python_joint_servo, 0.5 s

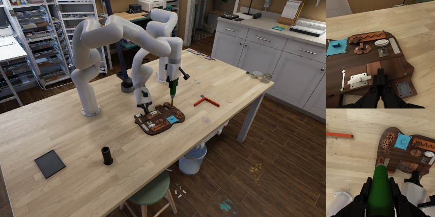R joints 23 18 33 102 -10 63 51, 395 102 206, 0 1 -100, 14 -99 -1, 37. L joints 51 19 14 137 -113 40 148, 343 -79 46, 73 -26 -64, -33 -94 1, 0. Camera 1099 -630 826, -57 53 -63, 66 75 2
right.servo_j([0.396, 0.308, 0.580, 1.773, -0.179, 1.103, 0.893])
right.gripper.move(0.037)
left.servo_j([0.892, 0.326, 0.236, 2.388, -1.978, 0.692, 2.581])
left.gripper.move(0.000)

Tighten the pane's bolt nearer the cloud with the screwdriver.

right.servo_j([0.400, 0.298, 0.579, 1.760, -0.184, 1.122, 0.896])
right.gripper.move(0.000)
left.servo_j([0.890, 0.349, 0.234, 2.383, -1.994, 0.689, 2.594])
